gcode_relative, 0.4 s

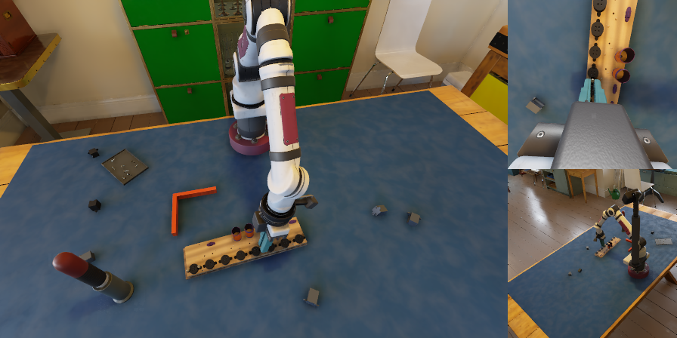R 429 -47 45, 5 -19 -98, -100 -9 -3, 6. Camera 654 -95 614, -63 9 -77, 18 98 -3

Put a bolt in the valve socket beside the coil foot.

G91 G1 X0.4 Y-0.5 Z-1.7 A0.0 B0.0 C0.0 S0.0
